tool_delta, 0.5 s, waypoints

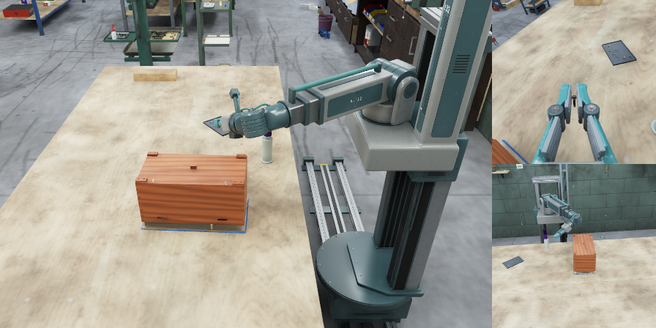R -88 684 1300, -49 39 78, 87 12 48, 6. Base. Camera 899, 0 55 84, 100 0 0

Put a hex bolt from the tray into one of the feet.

R459491366537543483499
